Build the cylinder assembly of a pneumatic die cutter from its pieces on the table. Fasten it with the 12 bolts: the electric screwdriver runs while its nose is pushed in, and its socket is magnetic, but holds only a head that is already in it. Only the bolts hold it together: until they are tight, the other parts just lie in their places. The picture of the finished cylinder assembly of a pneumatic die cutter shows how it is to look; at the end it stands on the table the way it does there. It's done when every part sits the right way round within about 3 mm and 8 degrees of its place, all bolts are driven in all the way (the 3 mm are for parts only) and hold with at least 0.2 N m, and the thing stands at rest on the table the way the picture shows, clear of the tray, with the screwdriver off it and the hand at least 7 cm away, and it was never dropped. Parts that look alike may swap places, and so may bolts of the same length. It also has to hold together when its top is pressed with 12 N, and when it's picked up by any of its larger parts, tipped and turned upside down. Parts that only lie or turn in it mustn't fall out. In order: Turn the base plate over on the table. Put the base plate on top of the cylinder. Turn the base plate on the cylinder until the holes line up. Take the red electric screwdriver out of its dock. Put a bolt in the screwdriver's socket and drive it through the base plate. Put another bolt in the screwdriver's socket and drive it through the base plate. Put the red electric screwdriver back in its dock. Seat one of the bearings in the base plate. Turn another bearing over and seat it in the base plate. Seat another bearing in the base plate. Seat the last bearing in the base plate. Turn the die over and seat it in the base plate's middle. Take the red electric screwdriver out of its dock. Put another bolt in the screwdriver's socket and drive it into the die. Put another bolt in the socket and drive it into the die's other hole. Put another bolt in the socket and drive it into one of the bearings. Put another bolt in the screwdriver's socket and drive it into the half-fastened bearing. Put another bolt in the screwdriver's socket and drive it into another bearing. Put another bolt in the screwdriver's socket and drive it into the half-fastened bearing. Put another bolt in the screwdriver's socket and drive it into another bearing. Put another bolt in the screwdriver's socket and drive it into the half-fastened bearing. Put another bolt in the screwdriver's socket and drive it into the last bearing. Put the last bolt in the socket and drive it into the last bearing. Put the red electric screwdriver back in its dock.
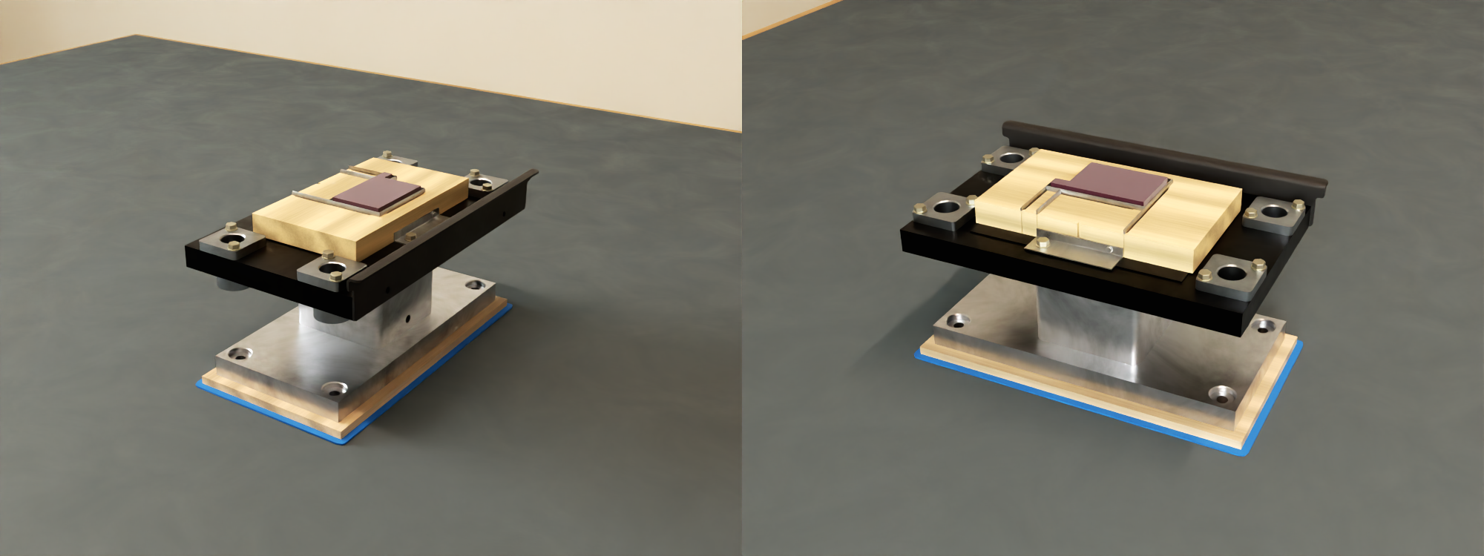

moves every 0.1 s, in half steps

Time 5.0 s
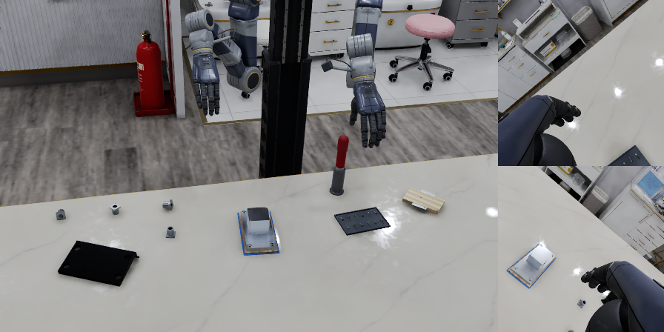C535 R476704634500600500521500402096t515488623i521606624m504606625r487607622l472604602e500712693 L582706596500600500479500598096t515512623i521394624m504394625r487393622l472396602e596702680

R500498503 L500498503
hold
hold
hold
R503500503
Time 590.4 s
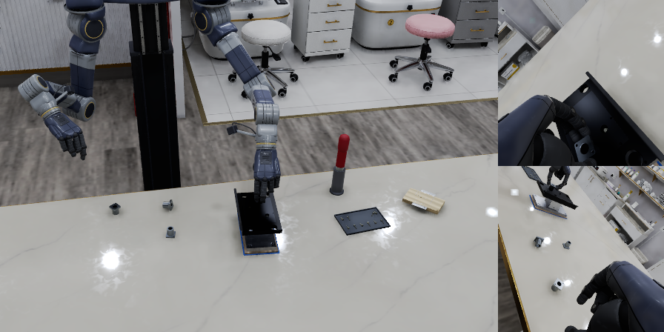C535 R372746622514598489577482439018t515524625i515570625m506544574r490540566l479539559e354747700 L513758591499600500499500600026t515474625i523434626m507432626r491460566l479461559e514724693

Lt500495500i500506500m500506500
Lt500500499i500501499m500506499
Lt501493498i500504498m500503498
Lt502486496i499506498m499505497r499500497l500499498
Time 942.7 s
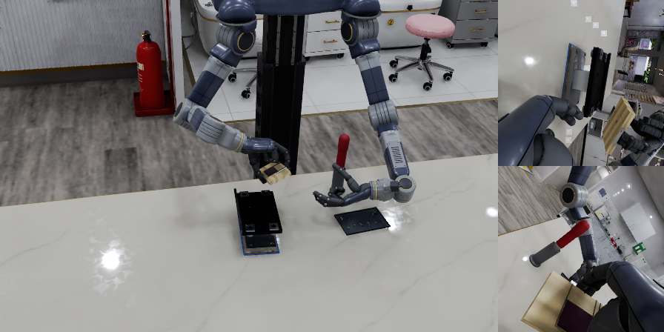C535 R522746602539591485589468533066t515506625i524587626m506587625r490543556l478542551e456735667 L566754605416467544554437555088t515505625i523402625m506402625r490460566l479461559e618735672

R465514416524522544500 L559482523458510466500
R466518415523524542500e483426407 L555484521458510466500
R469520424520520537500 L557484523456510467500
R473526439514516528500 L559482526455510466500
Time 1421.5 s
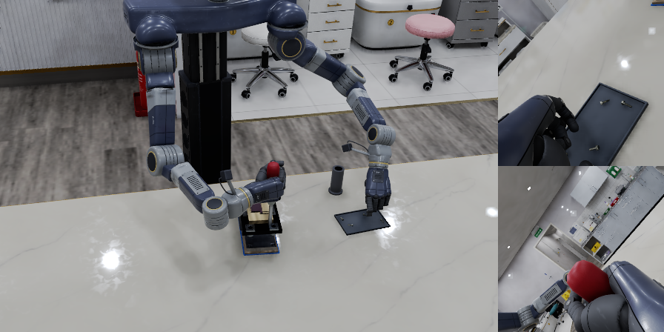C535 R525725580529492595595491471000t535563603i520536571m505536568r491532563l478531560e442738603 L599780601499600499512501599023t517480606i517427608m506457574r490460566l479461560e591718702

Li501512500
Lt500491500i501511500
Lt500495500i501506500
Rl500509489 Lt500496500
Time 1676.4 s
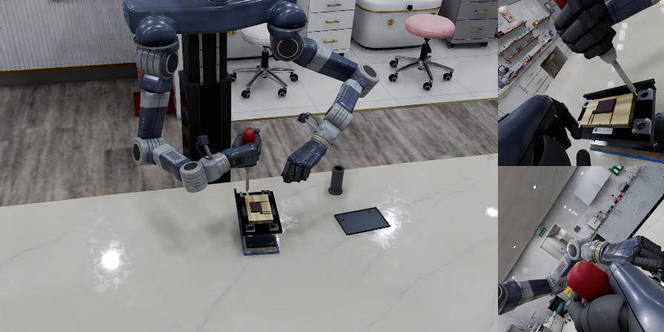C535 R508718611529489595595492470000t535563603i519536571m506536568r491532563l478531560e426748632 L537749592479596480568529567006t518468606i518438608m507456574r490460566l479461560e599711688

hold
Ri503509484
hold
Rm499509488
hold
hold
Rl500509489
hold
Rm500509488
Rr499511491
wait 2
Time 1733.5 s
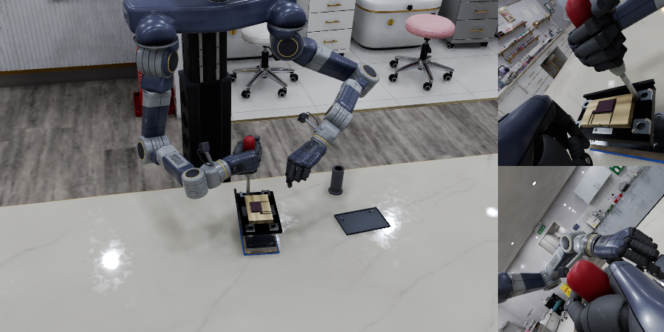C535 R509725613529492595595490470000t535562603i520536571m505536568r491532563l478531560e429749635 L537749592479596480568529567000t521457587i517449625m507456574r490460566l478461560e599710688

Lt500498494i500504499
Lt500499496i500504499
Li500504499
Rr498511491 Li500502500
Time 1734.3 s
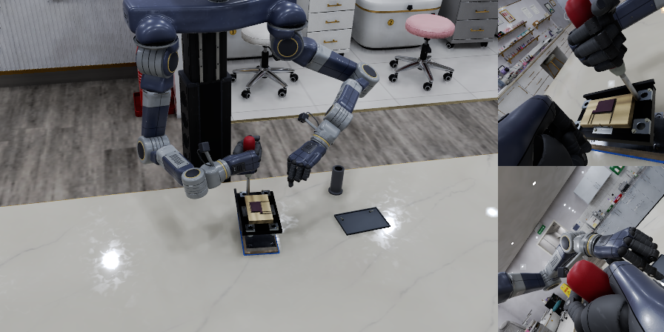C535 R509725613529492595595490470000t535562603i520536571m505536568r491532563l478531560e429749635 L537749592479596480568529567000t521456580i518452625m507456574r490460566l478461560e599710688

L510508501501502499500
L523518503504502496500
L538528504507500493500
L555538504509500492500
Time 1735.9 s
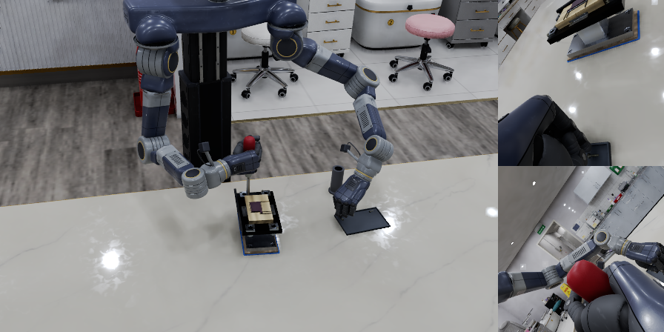C535 R509725613529492595595491470000t535562603i520536571m505536568r491532563l478531560e429749635 L578781595499600500575501567000t521456580i518452625m507456574r490460566l478461560e598712684

hold
L497500500
Rl501509489
hold
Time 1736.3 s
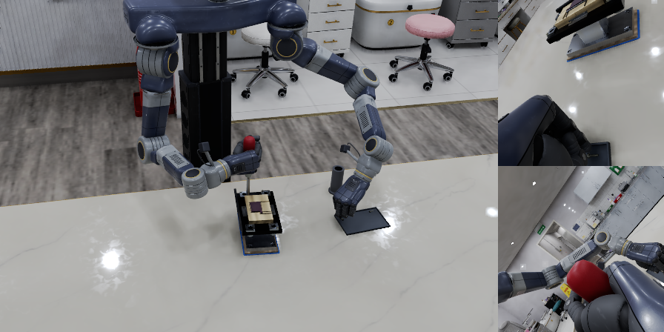C535 R509725613529492595595491470000t535562603i520536571m505536568r491532563l478531560e429749635 L578781595499600500575501567000t521456580i518452625m507456574r490460566l478461560e598712684

hold
hold
hold
Rr498511491
Rl500508489
hold
hold
hold
Rl499511489
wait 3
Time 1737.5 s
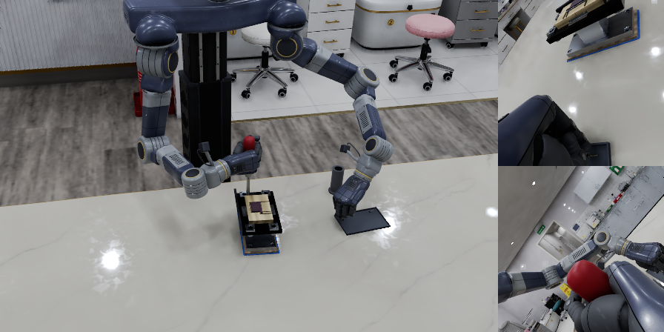C535 R509725613529492595595491470000t535562603i520536571m505536568r491532563l478531560e429749635 L577781595499600500575501567000t521456580i518452625m507456574r490460566l478461560e598712684

hold
Rr499512492
Rl499510488
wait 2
Rl500510488 L496500496500500497500
Rr498511491 L496500493
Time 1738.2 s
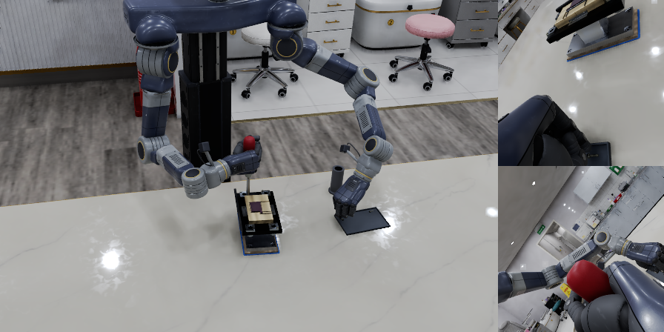C535 R509725613529492595595491470000t535562603i520536571m505536568r491533563l478531560e429749635 L577781595500600500575500567000t521456580i518452625m507456574r490460566l478461560e598712684

L496500493
L497502494500498500500
hold
L499502499
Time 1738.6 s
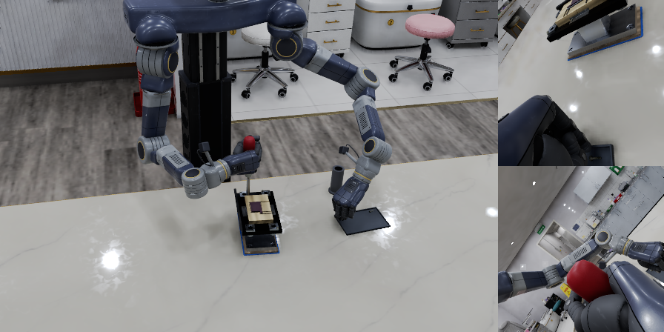C535 R509725613529492595595491470000t535562603i520536571m505536568r491532563l478531560e429749635 L577782593500600500574500567000t521456580i518452625m507456574r490460566l478461560e598712683

L500502500e503494497
L501500501
L503498503
L504498504
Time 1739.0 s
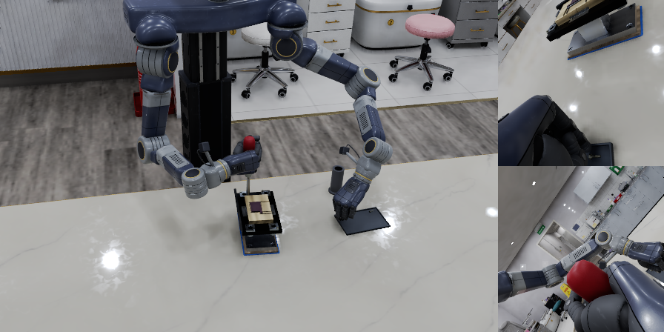C535 R509725613529492595595491470000t535562603i520536571m505536568r491532563l478531560e429749635 L578782594500600500574500567000t521456580i518452625m507456574r490460566l478461560e599711683

L506500503
L506500503
L504498504
L506498506
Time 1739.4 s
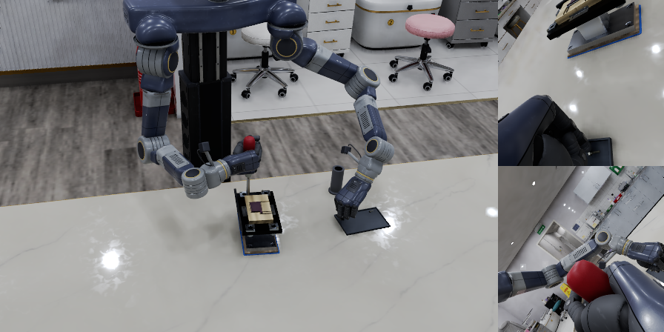C535 R509725613529492595595491470000t535562603i520536571m505536568r491532563l478531560e429749635 L579782594500600500574500567000t521456580i518452625m507456574r490460566l478461560e599711684

L507498504
L508500506
Ri503510485r499511491 L507500507
L507500507
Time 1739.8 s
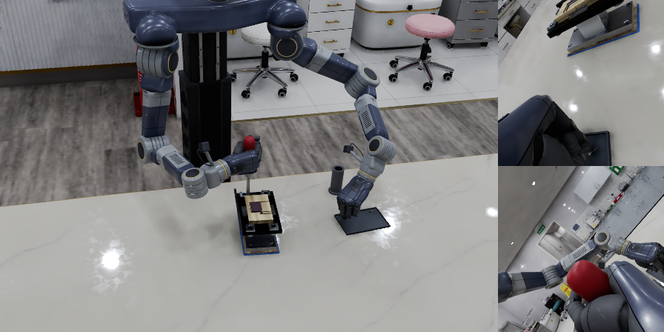C535 R509725613529492595595491470000t535562603i520536571m505536568r491532563l478531560e429749635 L581782596500600500574500567000t521456580i518452625m507456574r490460566l478461560e599711685

L507498507
L506496506
Rl500510487 L504490504
L508482503
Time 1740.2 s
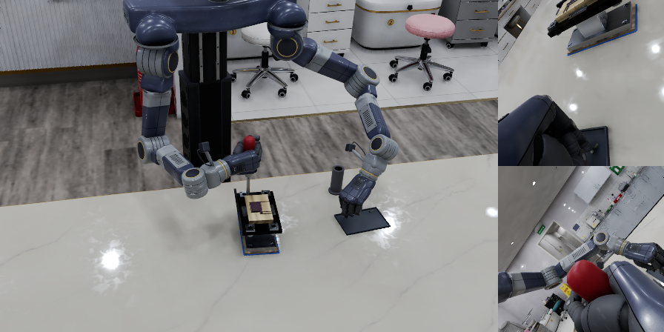C535 R509725613529492595595491470000t535562603i520536571m505536568r491532563l478531560e429749635 L583781597500600500574500567000t521456580i518452625m507456574r490460566l478461560e599711686

L517476503500496500500
L531474506500490500500
Ri502510484l500510488 L551474509500484500500e508482517
L571476511500478500500
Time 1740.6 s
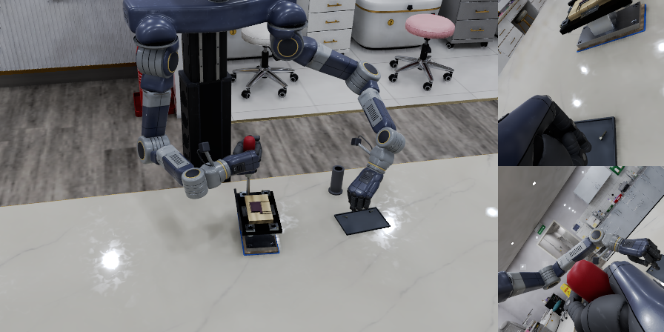C535 R509725613529492595595490470000t535562603i520536571m505536568r491532563l478531560e429749635 L590776598500600500569500572000t521456580i518452625m507456574r490460566l478461560e600708689

L586480513500472500500
L590484514500470500500e504488516
Rm500508487 L583486513500474500500
L565488509500480500500
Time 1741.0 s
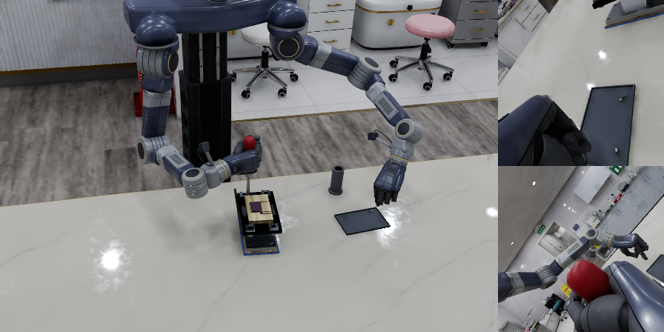C535 R509725613529492595595491470000t535562603i520536571m505536568r491532563l478531560e429749635 L609772601500600500553501585000t521456580i518452625m507456574r490460566l478461560e601705692

Rr499512492 L541494504500486500500
L520496500
L506498500
hold
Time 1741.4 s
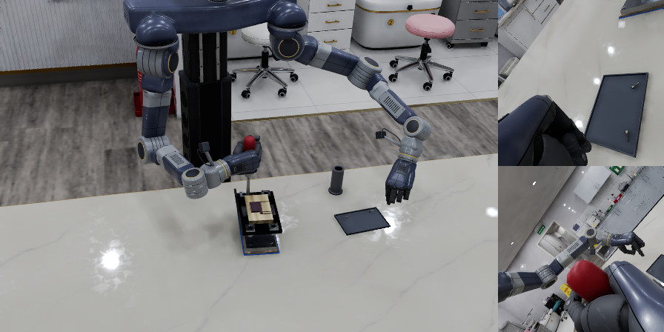C535 R509725613529492595595491470000t535562603i520536571m506536568r491533563l478531560e429749635 L615771601499600499548501588000t521456580i518452625m507456574r490460566l478461560e601705692

L499500501501498499500
hold
Rr498511491 L497498500
Rm499509488
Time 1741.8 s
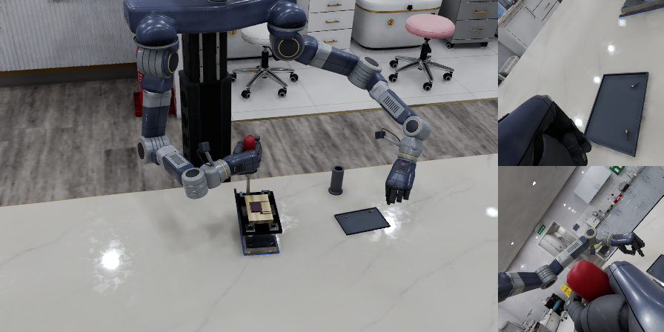C535 R509725613529492595595491470000t535562603i520536571m505536568r491532563l478531560e429749635 L615771601500600500547500588000t521456580i518452625m507456574r490460566l478461560e601705692

hold
Lt500500502i499497501
Rm500509488l499510488 Lt500502518i498483504
Lt497519538i497463504
Lt495542540i498456500
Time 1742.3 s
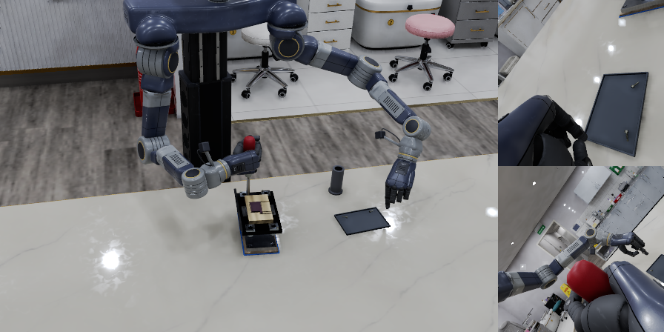C535 R509725613529492595595491470000t535562603i520536571m505536568r491532563l478531560e429749635 L615771601500600500547500588008t519464609i515426629m507456574r490460566l478461560e601705692

Rl500510488 Lt495552523i500460495l501500500
Lt498537506
Lt499518499
Ri502509484 Lt500507499
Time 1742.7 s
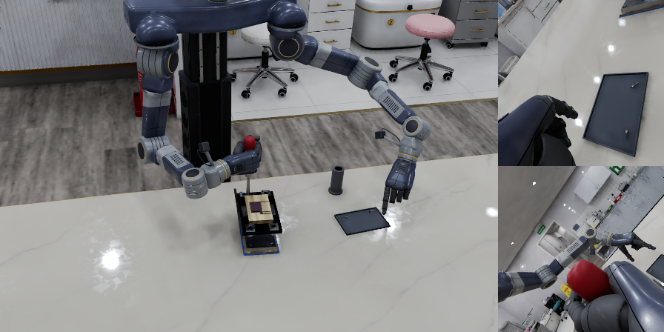C535 R509725613529492595595491470000t535562603i520536571m506536568r491532563l478531560e429749635 L615771601500600500547500588069t515510624i515395624m507456574r490460566l479461560e601705692

Li500499500
hold
hold
Lt500501500
hold
Rr499512492
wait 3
Ri503509484
Rm500509489
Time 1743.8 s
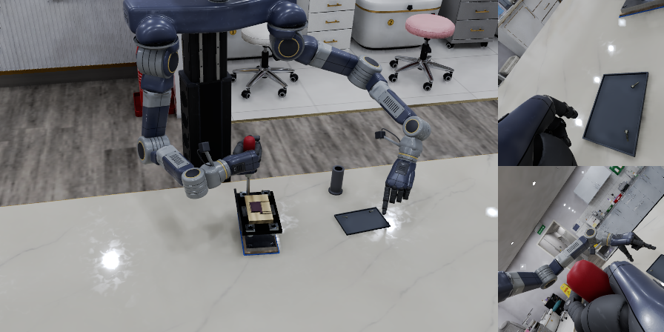C535 R509725613529492595595491470000t535562603i520536571m505536568r491532563l478531560e429749635 L615771601500600500547500588072t515512623i515394624m507456574r490460566l479461560e601705692

hold
hold
hold
Rr498511491
hold
Rm499509488
hold
Rl500510489
hold
hold
hold
Rl500509489
hold
hold
hold
Ri502510484
hold
Rm500509488
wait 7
Rr499512492
hold
Rl500509488
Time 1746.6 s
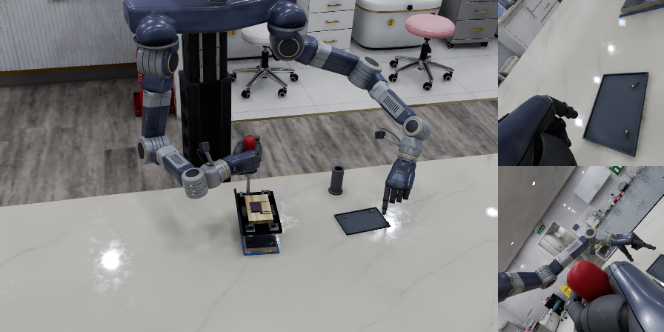C535 R509725613529492595595491470000t535562603i520536571m505536568r491532563l478531560e429749635 L615771601500600500547500588072t515512623i515394624m507456574r490460566l479461560e601705692

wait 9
Rr498511491
hold
hold
hold
hold
Lt500497501i500502500
L503494497500496500500t500488502i500510502
L507490493500488503500t500487501i500516499
Rr499511491 L516482487501474504500t500489500i500516495e507484499
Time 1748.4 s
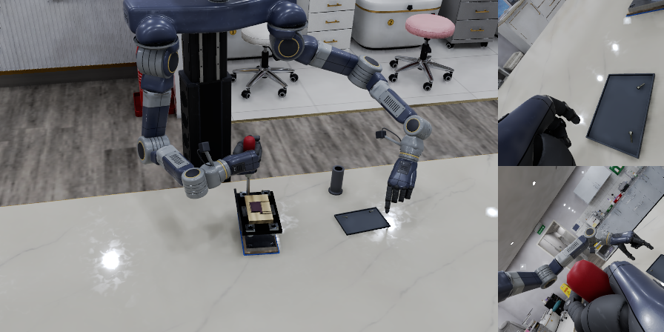C535 R509725613529492595595491470000t535562603i520536571m505536568r491532563l478531560e429749635 L617770600498600500541501591053t516500625i515409624m507456574r490460566l479461560e601705692

L521472482504462507500t500492496i500513488
L526464477506450508500t500491490i501512484
L530456473506440511500t500488483i501510489
L534452472506436511500t500491486i501510495e516454493
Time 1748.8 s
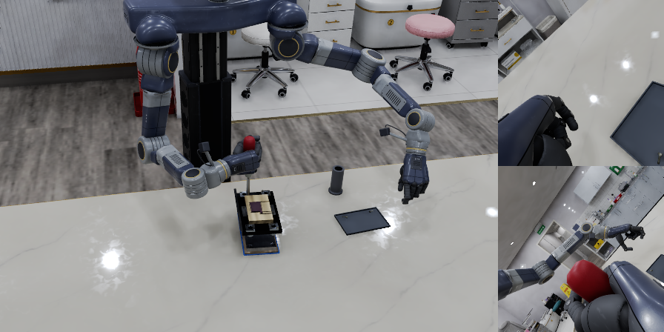C535 R509725613529492595595491470000t535562603i520536571m505536568r491532563l478531560e429749635 L623762595490599502502498600031t516487612i516424608m507456574r490460566l479461560e604699691

L537450472506434511500t501489491i501509499
L537452475506436511500t501490497i502512500
L531456477506438511500t501489499i501512500e513444479
L516468484506436508500t501491500i501505500
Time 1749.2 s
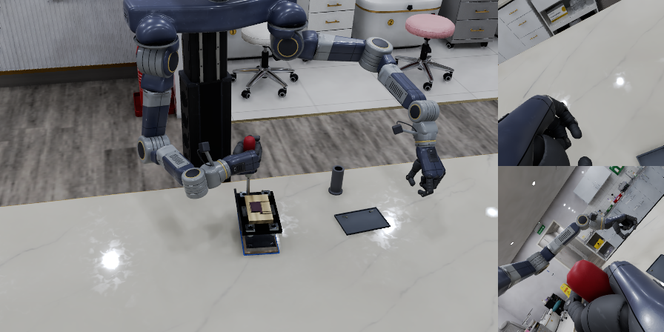C535 R509725613529492595595491470000t535562603i520536571m505536568r491532563l478531560e429749636 L630752590481598500456491590012t517475607i518438608m507456574r490460566l479461560e607687688

L494482492506434503500i501505500
Ri503509484 L470502501507436501500t500494500
L452516506507440499500t500493500i500503500e503476483
L439524510507440496500t500500498i500505498l500500499
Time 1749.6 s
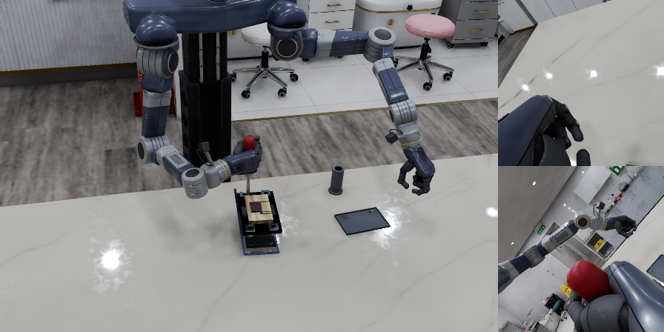C535 R509725613529492595595490470000t535562603i520536571m505536568r491532563l478531560e429749635 L623754590482598497421487560002t517466607i519442608m507456574r490460566l479461560e608678685

L432528511506438494500t501495496i501509495m500500497r500500497l500500498
L428532513507438493500t502489493i503513492l501500497
L424538514508434494500t502487494i503511493m500500497r500500497l501499497
L424538514507432493500t499504503i498492504m500500503r500500502l500500502e487536419
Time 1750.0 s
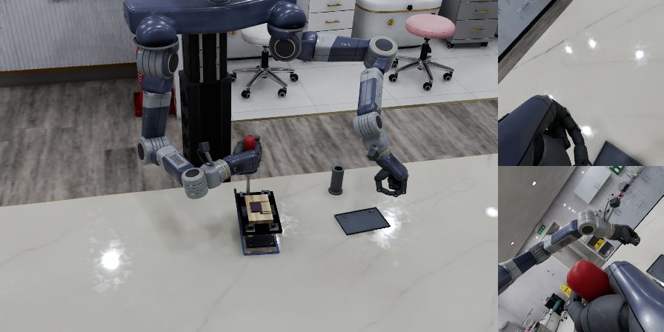C535 R509725613529492595595491470000t535562603i520536571m505536568r491532563l478531560e429750635 L608761593489599495402490516000t519461603i520450604m507456571r490460563l479461556e608682675

L425540515507434493500t499503503m500500502r500500502l500500502
Rr498512492 L425540515508436494500m499500502
L426540517510434496500m499500501r500500501l500500501e465554419
L428540518511434494500r500500501
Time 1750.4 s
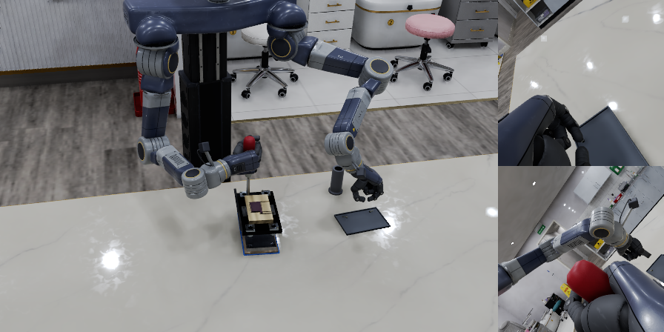C535 R509725613529492595595491470000t535562603i520536571m505536568r491532563l478531560e429749635 L593770597496600496405495468000t518464606i518442607m506457574r490460565l478461559e602692658

L431538515508438494500m500500501
L439538513507446496500
Ri502509484 L456534510506462497500e465536465
L473530507504478499500
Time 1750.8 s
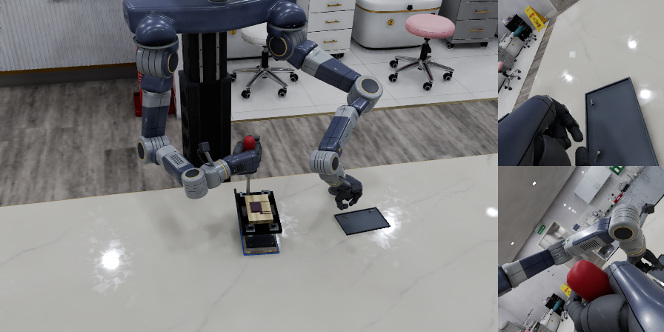C535 R509725613529492595595491470000t535562603i520536571m505536568r491532563l478531560e429749635 L582777599500600501422501437000t518464606i518442608m506457574r490460566l478461560e593703647

Rr499511491 L489522503501490499500
L496514501500496500500
L497506500
hold
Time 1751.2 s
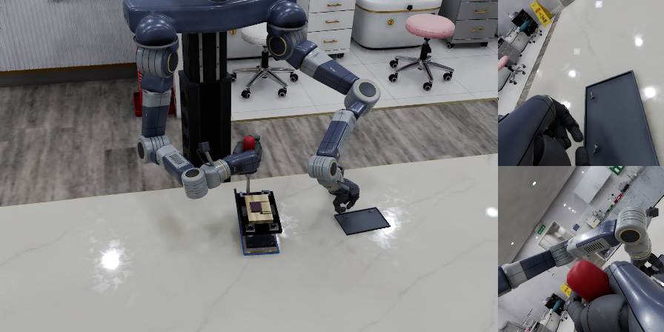C535 R509725613529492595595490470000t535562603i520536571m505536568r491532563l478531560e429749636 L581780600500600501424501435000t518464606i518442608m506457574r490460566l478461560e592705646

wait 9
Rm500508487
hold
hold
hold
hold
Rm499509488
hold
hold
L500502500
L499506501
L496510501501500499500
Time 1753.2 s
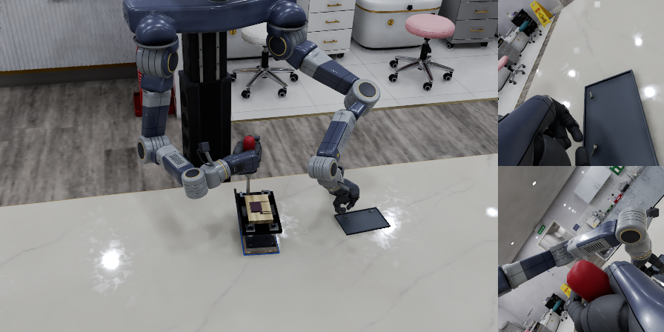C535 R509725613529492595595490470000t535562603i520536571m505536568r491532563l478531560e429749636 L581781600500600501424501435000t518464606i518442608m506457574r490460566l478461560e591705646

L497512500
Rr498512492 L500510500
L500510500500500497500
Rm500509488 L500510500
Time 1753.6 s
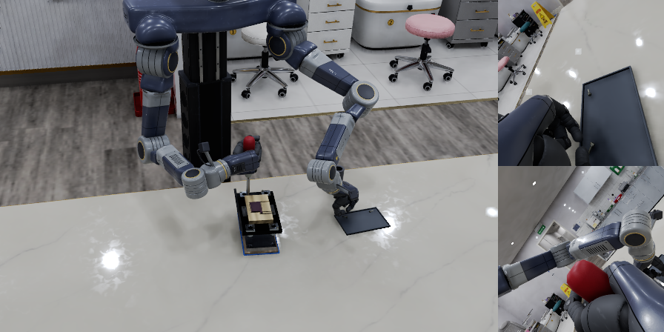C535 R509725613529492595595490470000t535562603i520536571m505536568r491532563l478531560e429749636 L581783600502600502424502435000t518464606i518442608m506457574r490460566l478461560e590707645

L497510500
L497510500501498499500
L497512500
L497510500
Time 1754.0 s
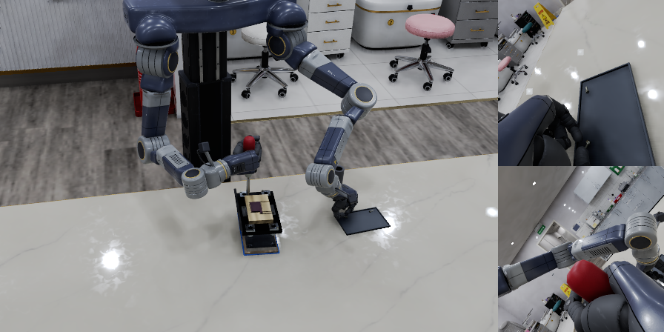C535 R509725613529492595595490470000t535562603i520536571m505536568r491532563l478531560e429749636 L581786600503600502425503434000t518464606i518442608m506457574r490460566l478461560e589708645

L497508500
L499506501
Rr499511491 L499506501
L500506500
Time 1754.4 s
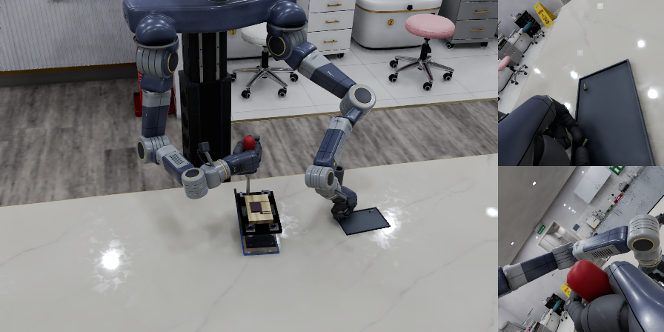C535 R509725613529492595595490470000t535562603i520536571m505536568r491532563l478531560e429749636 L581787600503600502425504434000t518464606i518442607m506457574r490460566l478461560e588709645

L499506501
L499500501t500500501
Li500500501
hold
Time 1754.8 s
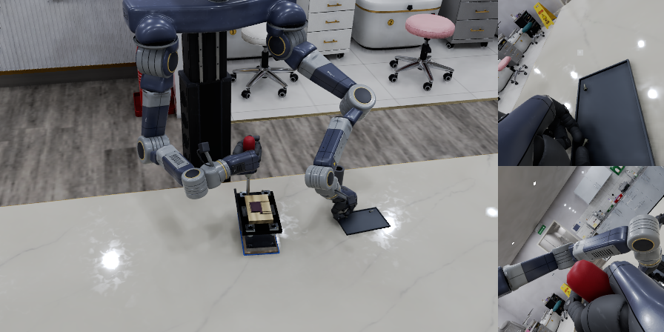C535 R509725613529492595595490470000t535562603i520536571m506536568r491532563l478531560e429749635 L581787600503600502425503434000t518464606i518442608m506457574r490460566l478461560e588709645

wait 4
Rm500509489
hold
L499498501i500499500
L497492500
L499484499
L499474499
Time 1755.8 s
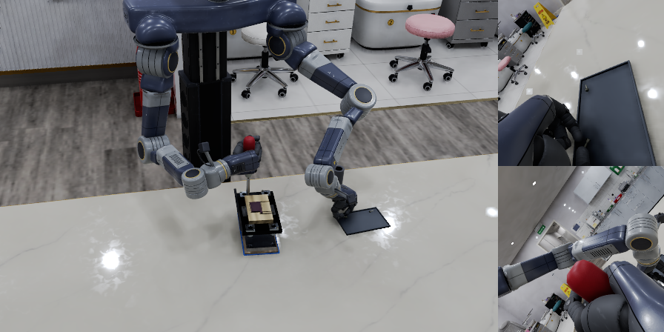C535 R509725613529492595595491470000t535562603i520536571m506536568r491532563l478531560e429749636 L580786600502600502425503434000t518464607i519441608m506456574r490460566l478461560e589708645

Rm499509488 L499470499
L497468497i500501500
L496474499
L499484499
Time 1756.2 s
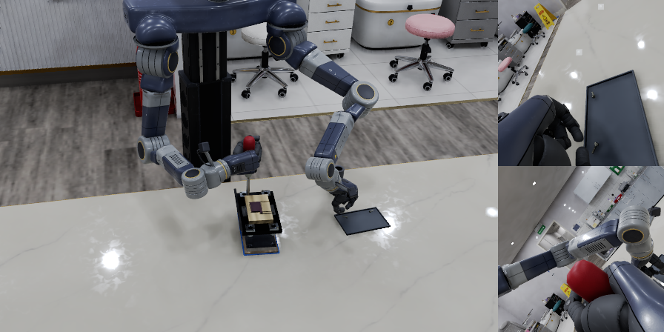C535 R509725613529492595595490470000t535562603i520536571m505536568r491532563l478531560e429749636 L580779599502600502425503434000t518464607i519442608m506456574r490460566l478461560e590706645

L500492500
L500496500
hold
Rr498512492
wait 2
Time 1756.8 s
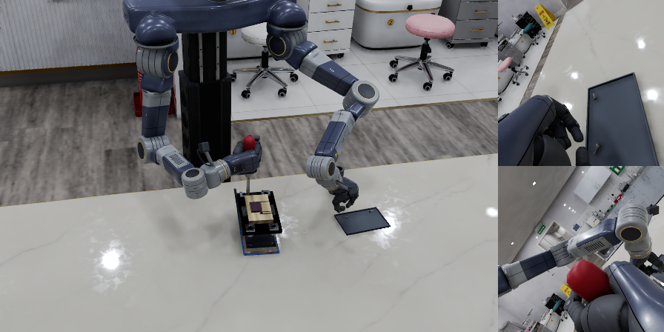C535 R509725613529492595595490470000t535562603i520536571m505536568r491532563l478531560e429749636 L580778599502600502425503434000t518464607i519442608m506456574r490460566l478461560e590706645

Rm500509488
hold
hold
hold
hold
Rr499511491
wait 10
L503494500500504500500
L508486497501510501500
L520474492503520500500e516472501
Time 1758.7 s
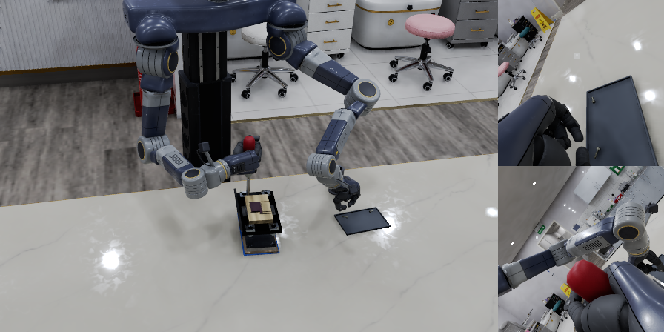C535 R509725613529492595595490470000t535562603i520536571m505536568r491532563l478531560e429749636 L582776599502600503421503439000t518464607i519442608m506456574r490460566l478461560e591705645

L533460487503530500500
L547444482503542503500
L557432478504552504500e537432526
L562426478506554503500
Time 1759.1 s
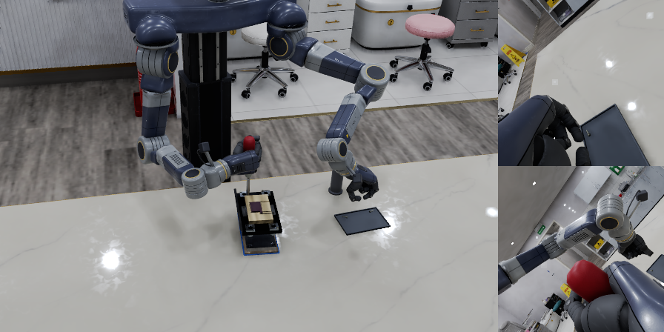C535 R509725613529492595595491470000t535562603i520536571m505536568r491532563l478531560e429749636 L593764594501600505405503468000t518464607i519442608m506456574r490460566l478461560e598693649

L559428478504554501500
L557430478503554503500e528434542
L557426478503556503500
L554430480504556501500
